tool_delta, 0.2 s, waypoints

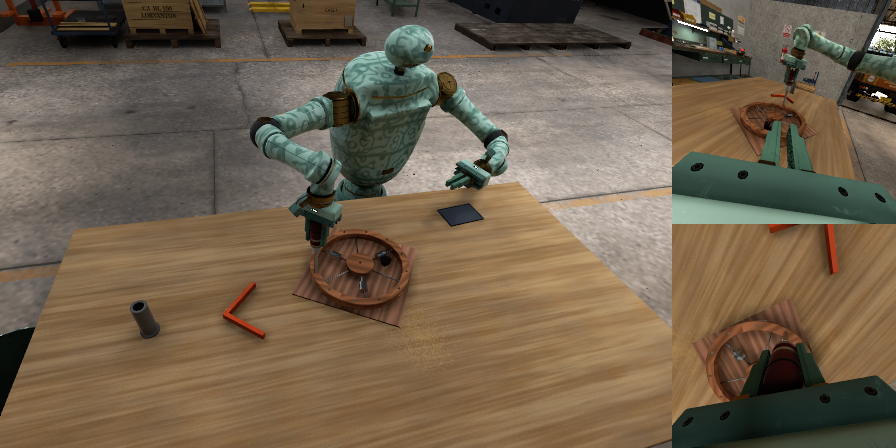R -10 689 711, -4 99 -9, -88 0 47, 35. L 420 670 972, -83 9 -56, -56 0 83, 10. Base. Camera 1631, 4 66 75, 100 -6 0

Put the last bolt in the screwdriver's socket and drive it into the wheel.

R499500496500500500490 L500501499500500500500 B500500500
